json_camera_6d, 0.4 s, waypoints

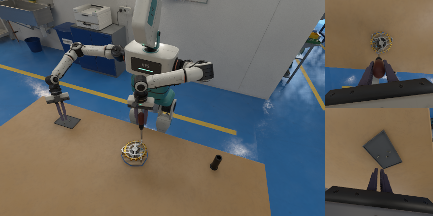R -658 70 1150, 15 96 25, 87 -25 43, 10. L -118 75 961, -7 73 68, -99 -12 2, 35. Base. Camera 954, 7 -73 -68
{"right": {"position": [-0.658, 0.070, 1.150], "rotation": [-0.477, -0.157, 0.865, 0.866, -0.249, 0.433], "gripper": 0.010}, "left": {"position": [-0.118, 0.075, 0.961], "rotation": [-0.100, 0.676, -0.730, -0.992, -0.122, 0.023], "gripper": 0.035}, "base": [0.000, 0.000, 0.000]}

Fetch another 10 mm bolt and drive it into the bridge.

{"right": {"position": [-0.682, 0.087, 1.174], "rotation": [-0.318, -0.209, 0.925, 0.942, -0.175, 0.285], "gripper": 0.010}, "left": {"position": [-0.118, 0.074, 0.960], "rotation": [-0.100, 0.676, -0.730, -0.992, -0.122, 0.023], "gripper": 0.025}, "base": [0.000, 0.000, 0.000]}
